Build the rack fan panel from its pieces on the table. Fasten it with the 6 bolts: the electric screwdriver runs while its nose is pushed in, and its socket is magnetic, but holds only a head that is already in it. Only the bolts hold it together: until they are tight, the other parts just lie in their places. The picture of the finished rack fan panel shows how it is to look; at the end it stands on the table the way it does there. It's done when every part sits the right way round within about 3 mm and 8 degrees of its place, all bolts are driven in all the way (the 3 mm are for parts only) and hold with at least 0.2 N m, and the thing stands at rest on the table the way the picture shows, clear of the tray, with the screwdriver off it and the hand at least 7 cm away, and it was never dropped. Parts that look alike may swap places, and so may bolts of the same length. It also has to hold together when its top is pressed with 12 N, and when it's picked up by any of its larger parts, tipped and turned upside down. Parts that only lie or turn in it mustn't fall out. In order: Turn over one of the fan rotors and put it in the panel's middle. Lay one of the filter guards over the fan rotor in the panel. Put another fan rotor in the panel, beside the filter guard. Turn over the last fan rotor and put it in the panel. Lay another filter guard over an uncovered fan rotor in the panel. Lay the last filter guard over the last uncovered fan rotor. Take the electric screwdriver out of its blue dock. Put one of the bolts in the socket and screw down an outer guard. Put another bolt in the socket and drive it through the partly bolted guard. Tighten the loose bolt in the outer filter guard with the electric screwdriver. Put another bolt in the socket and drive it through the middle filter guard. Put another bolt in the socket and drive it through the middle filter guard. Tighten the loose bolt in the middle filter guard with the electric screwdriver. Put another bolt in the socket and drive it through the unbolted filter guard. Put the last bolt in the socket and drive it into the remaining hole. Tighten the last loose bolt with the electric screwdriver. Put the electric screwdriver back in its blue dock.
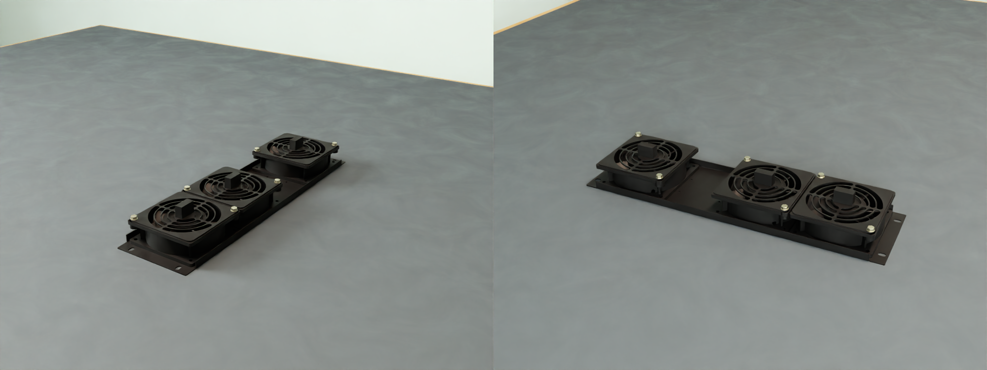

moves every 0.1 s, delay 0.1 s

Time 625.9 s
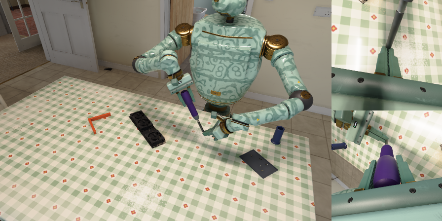C535 R529643466545587479411541480037e468624533 L549680457445569547555488582001e647628453

hold
hold
hold
hold
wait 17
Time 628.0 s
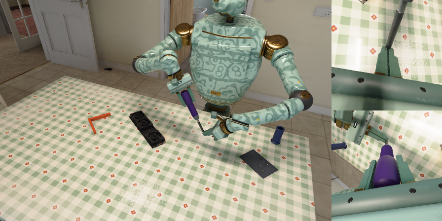C535 R529643466545587479411541480037e468624533 L549680457445569547555488582001e647628453

hold
hold
hold
hold
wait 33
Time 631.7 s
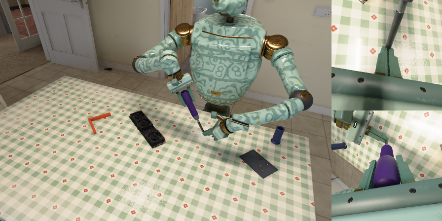C535 R529643466545587479411541480037e468624533 L549680457445569547555488582001e647628453

hold
hold
hold
hold
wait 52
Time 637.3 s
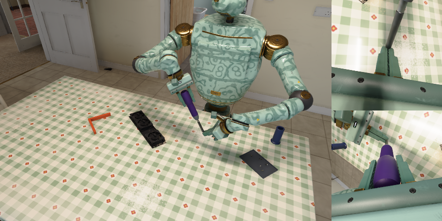C535 R529643466545587479411541480037e468624533 L549680457445569547555488582001e647628453

hold
hold
hold
hold
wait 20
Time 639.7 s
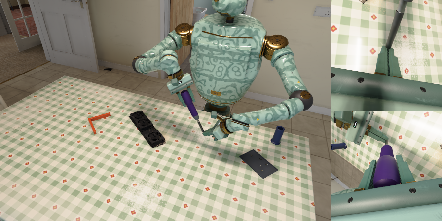C535 R529643466545587479411541480037e468624533 L549680457445569547555488582001e647628453

hold
hold
hold
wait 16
L500500501500500500514
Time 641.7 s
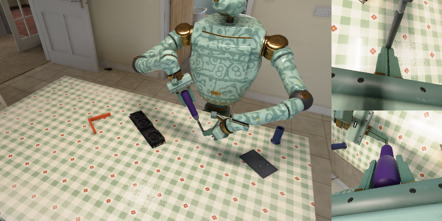C535 R529643466545587479411541480037e468624533 L549680457445569547555488582001e647628453

hold
hold
hold
L501499500
L504497497
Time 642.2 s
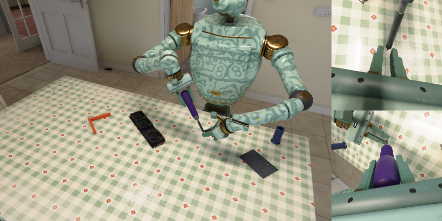C535 R529643466545587479411541480037e468624533 L549681457445569547555488582015e647628453

L508493494
R498494502 L514488490498503501500
R494489504500501500500 L518485487495506501500
R484488512502504502500e490492510 L517490489491512503500
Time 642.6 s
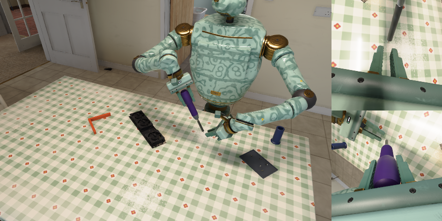C535 R527641467544587479411541481037e467622533 L554676452446570546559492580015e651625453

R475491522504508503500 L514498494487518504495
R468496529505512504500 L513502496483523505500
R463500534506514505500 L514503495480527506500
R461502536507515506500 L516505493478529506500
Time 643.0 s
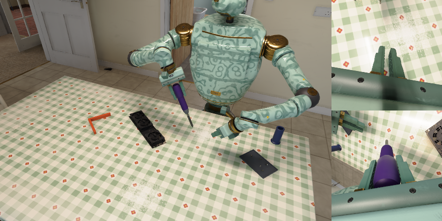C535 R512640480534592479406535502037e458617546 L561676449457579544585518550010e652624452

R461502535508515506500 L517505492478530507500
R462502536508515506500 L516504492478531507500
R462501536508515506500e489486540 L516504493478531506500
R462501537508515506500 L516504493480532506500
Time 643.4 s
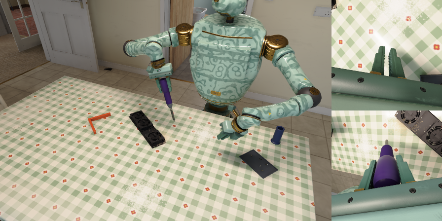C535 R495641496521596484407525526037e452610563 L568678446467588534593536498010e655624453

R463502537507515506500 L516504493482533506500
R462503537507515506500 L516504493483534505500
R461502538508515506500 L516504493484535504500
R461502537508515506500 L516503493485535503500
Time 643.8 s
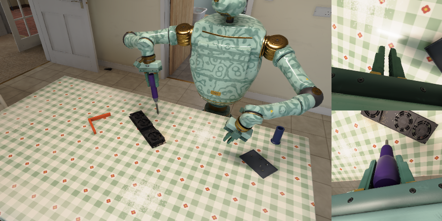C535 R478642512509599491414512549037e450603581 L575680443476593526575535444010e657625454

R462502536508515507500 L516503493486536503500
R466505533507514506500 L516504493487536502500
R471508528505512505500 L516504493487536502500
R481513519504507503500 L516503492488536502500
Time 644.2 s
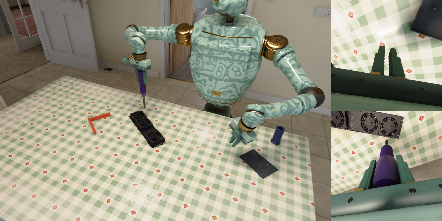C535 R464646525500600499424501565037e453598595 L582682440484597518531522408010e660625455

R493515508 L516503493489537502500
R499513501 L516504493490537502500
R500508500 L516504493491537501500
R501503501 L516502493492538501500
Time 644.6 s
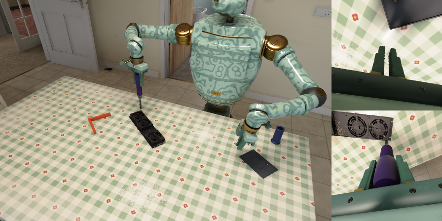C535 R463651526500600500424500565037e453598596 L590684437490599511476509403010e663626456

R501500501500501500500 L516502493493538500500
L516503493494538500500
L516503493494539500500
L516503493494539500500
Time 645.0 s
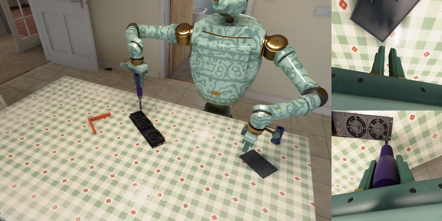C535 R464651526500600500425500566037e453598596 L597685434495600507426501432010e666627457

L516503493495538500500
L515503493496538500500
L515503493496539500500
L515503494496539500500
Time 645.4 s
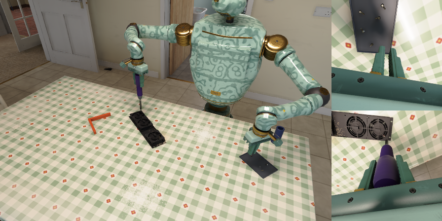C535 R464651526500600500425500566037e453598596 L603687431497600503403498477010e669628459

L515503494497538500500
L516503494498538500500
L515503494498537500500
L513502495498534499500
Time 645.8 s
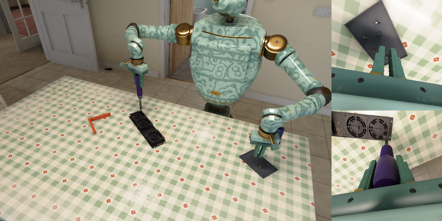C535 R464651526500600500425500566037e453598596 L610688427499600501408498539010e673628462

L511502496499530499500
L509504496499525500500
L508506497499520500500
L506512498499512500500
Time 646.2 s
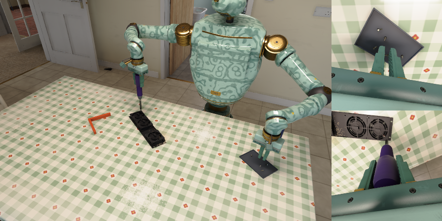C535 R464651526500600500425500566037e453598596 L614690425499600500427499569010e674629463

L503519499500505500500
L501519500500502500500
L500512500
L500506501
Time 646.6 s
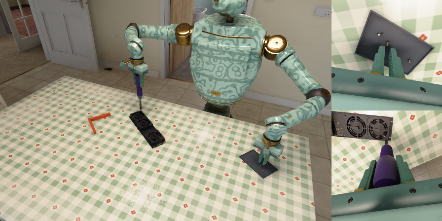C535 R464651526500600500425500566037e453598596 L614697425499600500429499571010e673632464

hold
hold
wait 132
L501501500
R500499500 L501503499500499500500
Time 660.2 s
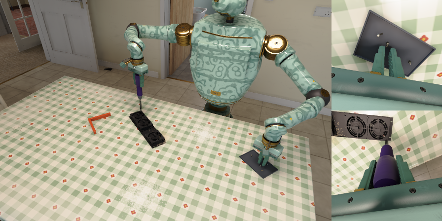C535 R464651526500600500425500566037e453598596 L614698425499600500429499571010e673632464

L500505500500498500500
R501500500 L500505500
R501500501 L500504500
R500500501 L500503500
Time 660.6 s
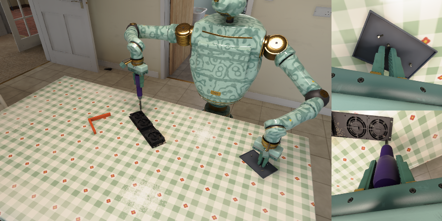C535 R464652525500600500425500566037e453598596 L614700425499600500428499569010e673633465

R500500501
R500500500
R500500500 L501500501
hold
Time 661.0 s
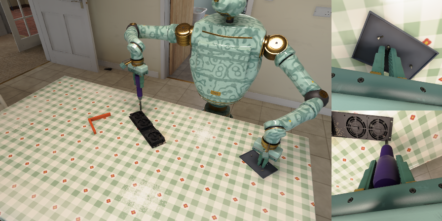C535 R463652525500600500425500566037e453598596 L614700425499600500428499569010e673633465

hold
R501498501
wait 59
R500499500
R500500501
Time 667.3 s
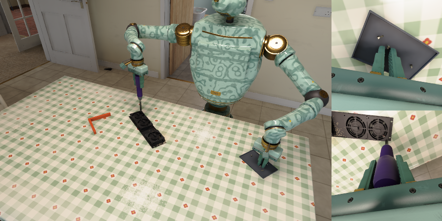C535 R463653525500600500425500566037e453598596 L614701425499600500428499569010e673633465

R499500501
R499499501
R501499500
R503499499500500501500
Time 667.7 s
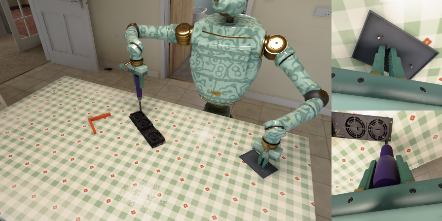C535 R463653526499600500425499566037e453598596 L614700425499600500428499569010e673633465

R502499501
R500499503
R499498501
R499499499
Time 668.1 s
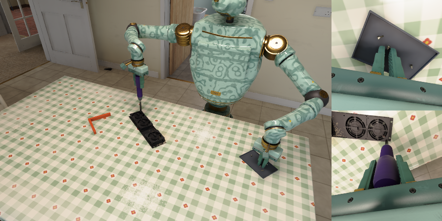C535 R464653526499600500425500566037e453598597 L614700425499600500428499569010e673633465

R500499499
R502499502
R501499502
R499499501
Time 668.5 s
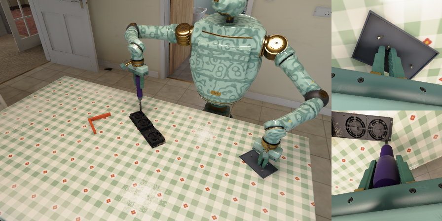C535 R464653526499600500425499566037e453598597 L614700425499600500428499569010e673633465

hold
hold
hold
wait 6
L500500500499500500497
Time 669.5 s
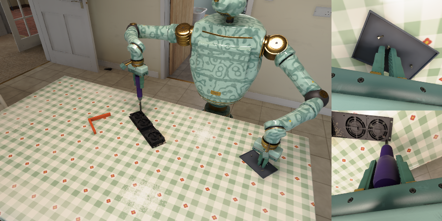C535 R463653526499600500425500566037e453598597 L614701425499600500428499569010e673633465

hold
L500499501500500500497
hold
hold
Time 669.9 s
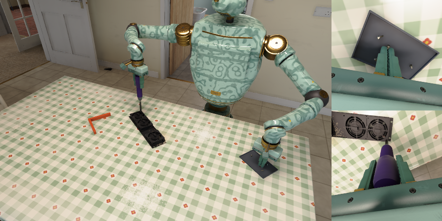C535 R463653526499600500425500566037e453598597 L614700425499600500428500569002e673633465

hold
hold
L500500500500500500509
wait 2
L500499500500500500509
